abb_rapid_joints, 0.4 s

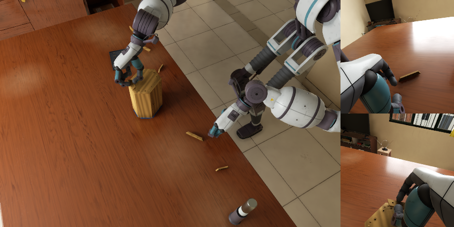R joints 96 20 -60 87 45 -72 64, 881 88 209, -1 37 -93, 100 0 -1, 1, tips 24 43 133, 27 74 136, 9 56 79. L joints 28 61 -18 132 20 -75 91, 595 331 42, 21 -26 -94, -80 -60 -1, 11, tips 24 -36 133, 26 -81 135, 8 -54 93. Torso joints 412. Base. Camera 994 772 1008, -21 -51 -83, -92 38 1
T_ROB_R: MoveAbsJ [95.5,20.4,-60.3,86.8,44.7,-71.6,63.8], vmax, fine, tool0;
T_ROB_R: g_MoveTo 1.4;
T_ROB_R: Set_thumb [24.1,43.2,133.2];
T_ROB_R: Set_index [26.8,74.2,135.6];
T_ROB_R: Set_middle [8.9,55.9,78.5];
T_ROB_L: MoveAbsJ [28.4,60.7,-17.8,132.1,20.3,-74.6,90.8], vmax, fine, tool0;
T_ROB_L: g_MoveTo 11.1;
T_ROB_L: Set_thumb [24.0,-35.8,133.4];
T_ROB_L: Set_index [25.8,-80.8,135.1];
T_ROB_L: Set_middle [8.4,-53.8,92.6];
Set_torso [412.4];
Set_base [0.0,0.0,0.0];

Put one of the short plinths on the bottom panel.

T_ROB_R: MoveAbsJ [94.6,20.8,-60.4,87.9,43.2,-71.2,65.0], vmax, fine, tool0;
T_ROB_R: g_MoveTo 0.0;
T_ROB_R: Set_thumb [24.9,48.9,130.7];
T_ROB_R: Set_index [27.8,68.3,132.7];
T_ROB_R: Set_middle [8.9,55.0,79.3];
T_ROB_L: g_MoveTo 11.4;
T_ROB_L: Set_thumb [23.8,-35.8,133.4];
T_ROB_L: Set_index [25.6,-80.9,135.2];
T_ROB_L: Set_middle [8.4,-54.1,92.3];
